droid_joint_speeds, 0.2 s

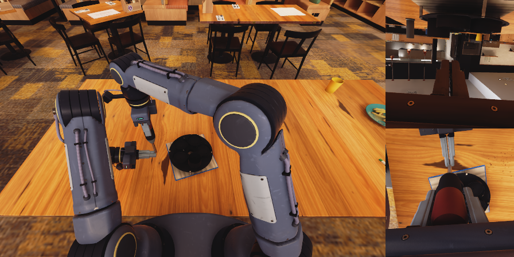R joints -51 50 0 61 -13 85 -47, 412 161 293, 0 1 -100, 99 17 0, 37. L joints 1 54 -44 110 75 96 10, 410 176 114, 18 -96 -23, 98 18 0, 2. Torso joints 479. Base. Head 0 50. Camera 50 2 728, 64 0 -77, 0 -100 0

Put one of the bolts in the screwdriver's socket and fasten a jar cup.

[0.01, 0.01, 0.00, 0.06, 0.00, -0.07, 0.00, 0.99, 0.00, 0.00, 0.00, 0.00, 0.00, 0.00, 0.00, 1.00, 0.000, 0.000, 0.000, 0.00, 0.00, 0.00]
